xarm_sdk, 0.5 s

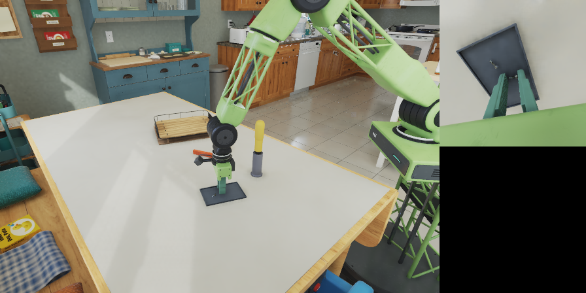R 813 261 1, 1 0 -100, 30 -95 0, 20. Base. Camera 725 1042 600, 10 -88 -47, -99 -12 -1
arm.set_servo_cartesian([812.6, 261.4, 1.2, 179.7, -0.3, 17.6])
arm.set_gripper_position(165)
base.move(0.0, 0.0, 0.0)

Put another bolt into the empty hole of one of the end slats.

arm.set_servo_cartesian([812.9, 260.2, 17.2, 179.7, -0.4, 17.6])
arm.set_gripper_position(244)
base.move(-0.1, 0.1, 0.0)
